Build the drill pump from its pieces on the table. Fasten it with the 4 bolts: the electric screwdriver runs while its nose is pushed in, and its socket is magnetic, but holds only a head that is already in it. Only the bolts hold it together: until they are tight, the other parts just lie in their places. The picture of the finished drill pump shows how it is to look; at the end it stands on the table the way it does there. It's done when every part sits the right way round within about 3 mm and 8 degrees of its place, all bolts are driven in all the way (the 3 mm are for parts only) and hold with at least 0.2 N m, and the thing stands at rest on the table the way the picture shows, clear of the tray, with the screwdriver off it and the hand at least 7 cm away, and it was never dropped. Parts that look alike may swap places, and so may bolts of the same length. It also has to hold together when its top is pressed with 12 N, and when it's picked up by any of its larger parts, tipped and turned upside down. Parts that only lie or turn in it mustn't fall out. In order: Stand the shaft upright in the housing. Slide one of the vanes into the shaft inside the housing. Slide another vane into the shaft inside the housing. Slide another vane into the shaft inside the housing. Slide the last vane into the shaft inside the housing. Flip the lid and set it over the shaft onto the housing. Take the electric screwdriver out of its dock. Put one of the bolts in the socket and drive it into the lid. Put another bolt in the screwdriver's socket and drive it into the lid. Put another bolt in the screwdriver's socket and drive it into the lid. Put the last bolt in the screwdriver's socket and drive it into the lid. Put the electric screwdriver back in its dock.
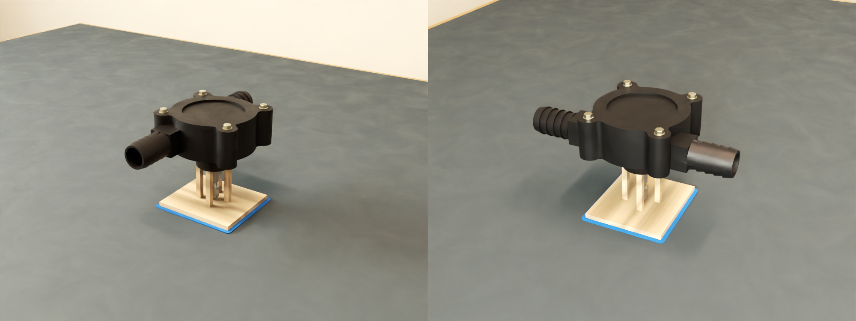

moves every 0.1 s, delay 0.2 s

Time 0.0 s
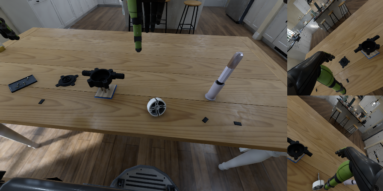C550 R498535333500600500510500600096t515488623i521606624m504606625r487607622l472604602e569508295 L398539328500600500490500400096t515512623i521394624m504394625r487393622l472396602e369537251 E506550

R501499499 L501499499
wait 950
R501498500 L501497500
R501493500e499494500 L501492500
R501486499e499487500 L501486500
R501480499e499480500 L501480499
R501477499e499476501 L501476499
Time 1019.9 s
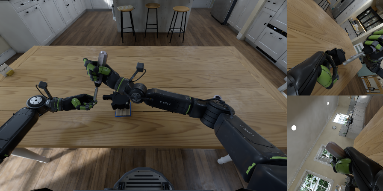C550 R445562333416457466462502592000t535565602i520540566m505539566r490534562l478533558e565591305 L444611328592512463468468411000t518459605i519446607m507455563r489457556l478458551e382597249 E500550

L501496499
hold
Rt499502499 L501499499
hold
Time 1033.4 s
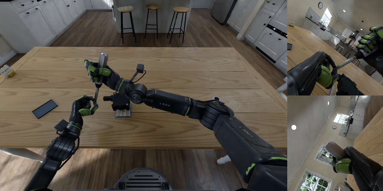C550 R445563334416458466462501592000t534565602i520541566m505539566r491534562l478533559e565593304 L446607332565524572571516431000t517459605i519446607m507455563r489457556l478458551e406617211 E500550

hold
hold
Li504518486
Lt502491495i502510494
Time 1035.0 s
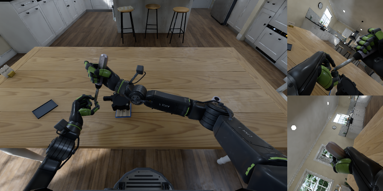C550 R445564334416457466462502592000t534565602i520541566m505539566r491534562l478533559e565593304 L446607332565524572571516431005t518468607i518438608m506457573r490460563l479461558e406617212 E500550

L492508491r500500502
R502495499501500499500 L488507490500504501500e481481489
R505489499502501498500 L488500492500510502500e462469499
R505488498504502494500 L490491497501514503500e453461509
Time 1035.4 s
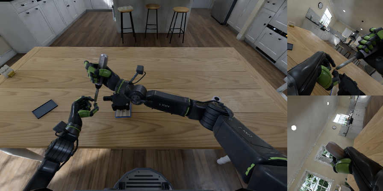C550 R445564333416457466462502592000t534565602i520541566m505539566r491534562l478533558e565593304 L443609330565525572570516431004t517467607i518438608m506457574r490460565l478461560e401612208 E500550

R503495492507501490500 L491485500502516504500
R503500489509499487500r498510493 L491481502503517505500
R502504489509496485500 L492480502504516506500
R502504488508494486500 L493480502505516507500
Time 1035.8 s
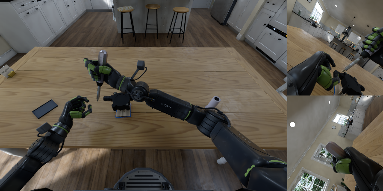C550 R446562331412469465463498593000t534565602i520541566m505539566r491534562l478533558e563604297 L439606329578527556552521417004t517467607i518438608m506457574r490460566l479461560e383595213 E500550

R503506488508493487500 L494481502505516507500e482474514
R504510489507492489500t500502498 L494481501505516508500
R504513492506494493500 L494483500504515509500e491485511
R503515495504496496500 L494484500505514509500
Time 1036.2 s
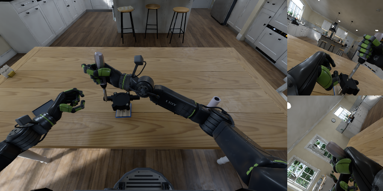C550 R447566326411492454455495589000t534565602i520541566m505539566r490534562l478533558e569595302 L436598329587533538528531409004t517467607i518438608m506457574r490460566l479461560e374582220 E500550

R502516498r499511493 L494486500505514509500
R502512499501500499500 L494486500504514510500e496493514
L494486500504514511500
L495487500504513511500e496495516
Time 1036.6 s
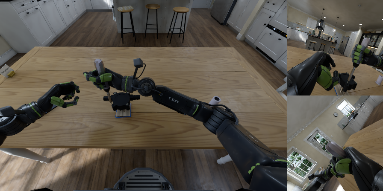C550 R448573325413498450450494586000t535565601i520541566m505539566r490534562l478533558e569598300 L433592329588543521503539408004t517467607i518438608m506457574r490460566l479461560e372578225 E500550

R501499499t499502499r499511493 L496488499503513512500e496495517
L495488499503513512500
L495488499503512513500
L496489499502511514500
